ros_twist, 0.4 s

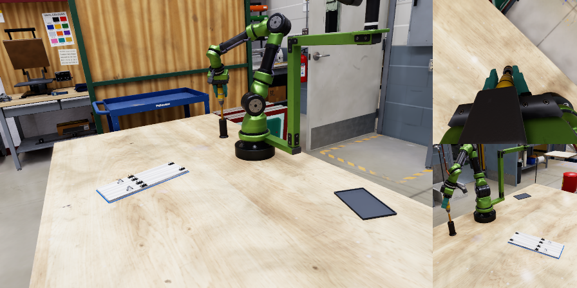R -6 -302 219, -25 -34 -91, -79 61 0, 34. Camera 621 1013 473, -38 -86 -33, -90 43 -8

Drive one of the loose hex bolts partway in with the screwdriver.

twist: {linear: {x: 0.041, y: 0.005, z: 0.117}, angular: {x: 0.00, y: 0.00, z: 0.07}}
gripper: {position: 0.000}
